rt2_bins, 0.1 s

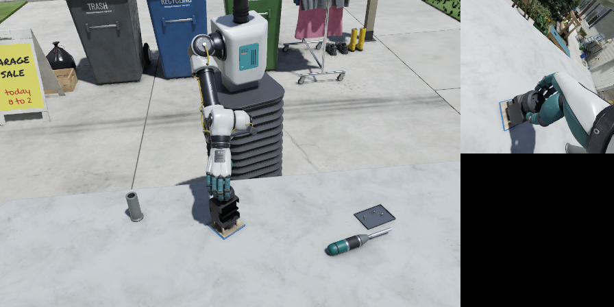R 598 -320 923, 1 -2 -100, 90 -44 2, 55, tips 15 12 125, 21 82 125, 4 83 125, -12 77 121, -28 79 109. Base. Camera 1513 -626 1750, -77 28 -58, 38 92 -6

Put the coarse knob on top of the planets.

0 128 128 128 128 128 128 147 128 128 128 128 128 128 128 128 128 128 128 128 128 128 128 128 128 128
